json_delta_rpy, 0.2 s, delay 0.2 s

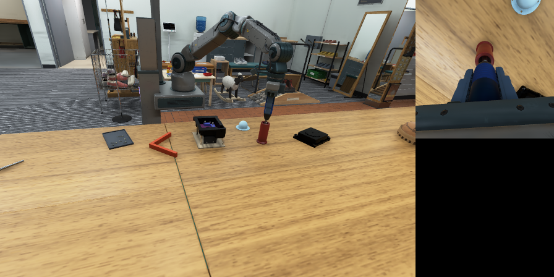R 303 -600 156, -1 0 -100, 62 78 0, 33. Base. Camera -208 -1335 458, 28 84 -47, 95 -29 6

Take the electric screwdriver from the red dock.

{"arm": {"position": {"x": -9.9, "y": 4.0, "z": 23.2}, "grip": 0.21}}
